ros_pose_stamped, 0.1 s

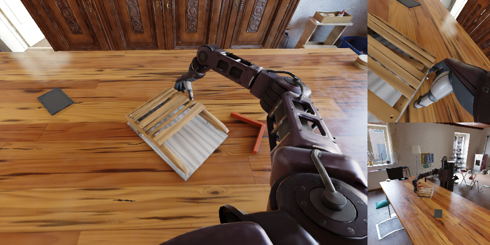R 563 -227 32, -30 15 -94, 87 44 -20, 52, tips 13 -5 105, 13 83 105, 5 36 62, -8 34 56, -18 32 50. Base. Head -24 53. Camera 119 -33 504, 55 -24 -80, -41 -91 0
pose: {position: {x: 0.5626, y: -0.2271, z: 0.0319}, orientation: {x: -0.527, y: -0.833, z: 0.016, w: 0.168}}
gripper: {position: 0.0524}
thumb: {thumb_x: 0.0127, thumb_y: -0.0051, thumb_z: 0.1045}
index: {index_x: 0.0128, index_y: 0.0834, index_z: 0.1051}
middle: {middle_x: 0.0048, middle_y: 0.0364, middle_z: 0.0623}
ring: {ring_x: -0.0082, ring_y: 0.0336, ring_z: 0.0555}
little: {little_x: -0.0181, little_y: 0.0323, little_z: 0.0503}
base: {forward: 0.0000, left: 0.0000, turn_left: 0.000}
head: {pan: -0.419, tilt: 0.926}

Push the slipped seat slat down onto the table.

pose: {position: {x: 0.5620, y: -0.2274, z: 0.0309}, orientation: {x: -0.527, y: -0.833, z: 0.016, w: 0.168}}
thumb: {thumb_x: 0.0126, thumb_y: -0.0056, thumb_z: 0.1042}
middle: {middle_x: 0.0053, middle_y: 0.0368, middle_z: 0.0631}
ring: {ring_x: -0.0082, ring_y: 0.0332, ring_z: 0.0561}
little: {little_x: -0.0177, little_y: 0.0318, little_z: 0.0510}
base: {forward: -0.0001, left: -0.0002, turn_left: 0.000}
